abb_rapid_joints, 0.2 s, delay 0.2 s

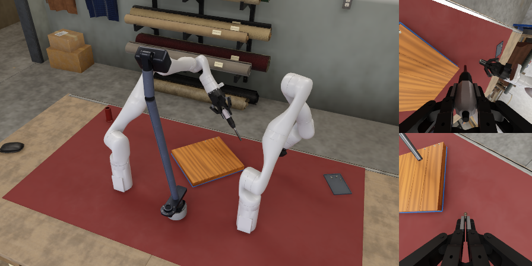R joints -20 34 6 117 -54 48 112, 473 -324 866, 19 52 -83, 71 -66 -25, 2. L joints 26 42 12 69 -52 78 -5, 536 -58 1014, -22 -63 -74, 15 -77 62, 29. Camera -997 -499 2074, 74 29 -60, 37 -93 1
T_ROB_R: MoveAbsJ [-19.5,33.5,5.8,117.2,-54.1,47.5,111.6], vmax, fine, tool0;
T_ROB_R: g_MoveTo 1.7;
T_ROB_L: MoveAbsJ [25.7,42.3,12.4,69.4,-51.7,78.4,-5.0], vmax, fine, tool0;
T_ROB_L: g_MoveTo 28.6;

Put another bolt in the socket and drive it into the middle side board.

T_ROB_R: MoveAbsJ [-16.3,33.7,-1.1,120.2,-63.2,46.1,118.2], vmax, fine, tool0;
T_ROB_R: g_MoveTo 0.0;
T_ROB_L: MoveAbsJ [25.7,42.3,12.4,69.4,-51.8,78.5,-4.9], vmax, fine, tool0;
T_ROB_L: g_MoveTo 14.9;
